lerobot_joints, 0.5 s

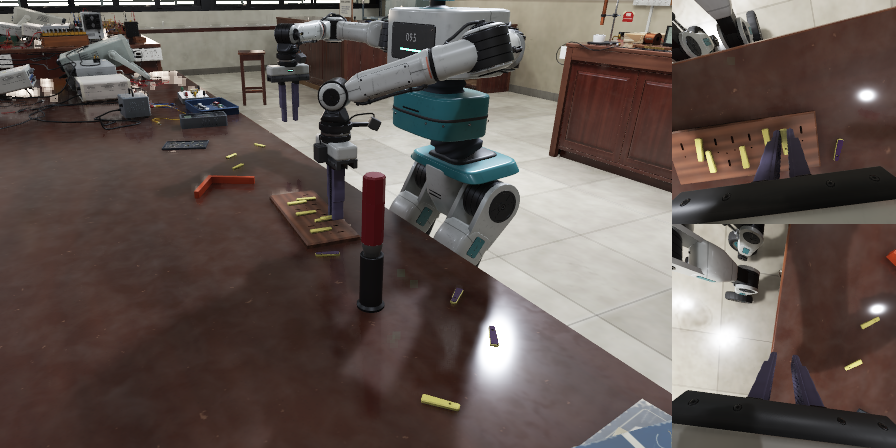R joints 99 81 -98 120 -88 90 -51, 361 -370 117, 0 0 -100, 100 0 0, 27. L joints 99 45 -115 89 -83 72 37, 508 274 44, 0 0 -100, 8 100 0, 12. Torso joints 303. Base. Camera 977 1234 489, -40 -82 -40, -90 44 0
{"right_j1.pos": 99.2, "right_j2.pos": 81.2, "right_j3.pos": -98.2, "right_j4.pos": 120.4, "right_j5.pos": -88.1, "right_j6.pos": 90.2, "right_j7.pos": -51.0, "right_grip.pos": 21, "left_j1.pos": 98.9, "left_j2.pos": 45.1, "left_j3.pos": -114.8, "left_j4.pos": 89.0, "left_j5.pos": -83.2, "left_j6.pos": 71.8, "left_j7.pos": 36.9, "left_grip.pos": 9, "t1.pos": 302.6, "forward.pos": 0.0, "left.pos": 0.0, "turn_left.pos": 0.0}

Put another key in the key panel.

{"right_j1.pos": 99.2, "right_j2.pos": 81.2, "right_j3.pos": -98.2, "right_j4.pos": 120.4, "right_j5.pos": -88.1, "right_j6.pos": 90.2, "right_j7.pos": -51.0, "right_grip.pos": 21, "left_j1.pos": 97.7, "left_j2.pos": 44.9, "left_j3.pos": -115.0, "left_j4.pos": 88.8, "left_j5.pos": -84.0, "left_j6.pos": 70.6, "left_j7.pos": 36.7, "left_grip.pos": 0, "t1.pos": 302.6, "forward.pos": 0.0, "left.pos": 0.0, "turn_left.pos": 0.0}
